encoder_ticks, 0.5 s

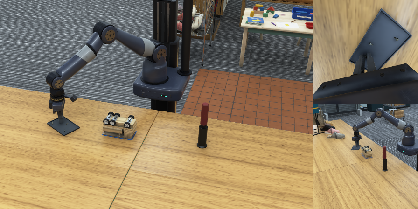R joints 35 64 51 0 65 -147, 555 -349 15, -1 0 -100, 93 37 0, 10. Torso joints 430. Base. Camera 2003 548 1120, -82 -23 -53, -27 96 1
2449,2779,2629,2050,2783,377,10,430,0,0,2048

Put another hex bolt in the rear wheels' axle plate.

2424,2707,2735,1994,2687,431,10,430,0,0,2048
